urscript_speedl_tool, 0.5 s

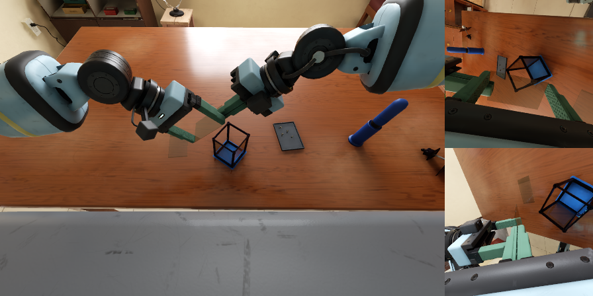R 2 312 273, -71 70 0, 70 71 0, 0. L -44 343 250, 71 71 0, -71 71 0, 99. Base. Head 0 60. Camera 1279, 0 87 50, 100 0 0

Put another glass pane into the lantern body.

speedl(in_tool([0.000, 0.000, 0.000, 0.00, 0.00, 0.00]), a=5) # right
rq_move(255) # right
speedl(in_tool([0.000, 0.001, -0.003, 0.00, 0.01, 0.00]), a=5) # left
rq_move(0) # left
set_base([0.000, 0.000, 0.000])
set_head([0.00, 0.00])
